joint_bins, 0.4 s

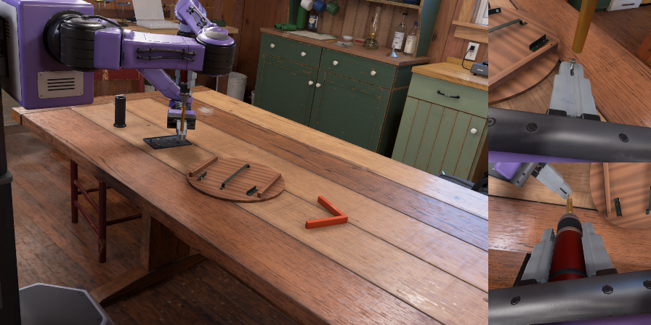R joints 89 29 99 101 -47 -123 -90, 469 -60 266, 0 0 -100, 41 -91 0, 31. L joints 80 4 40 46 51 -93 77, 481 -46 83, -50 -82 -28, -86 52 0, 2. Torso joints 769. Base. Camera -372 -1288 639, 62 68 -38, 76 -63 12

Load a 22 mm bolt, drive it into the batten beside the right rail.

128 128 128 128 128 128 128 0 133 129 128 137 127 134 126 10 128 128 128 128
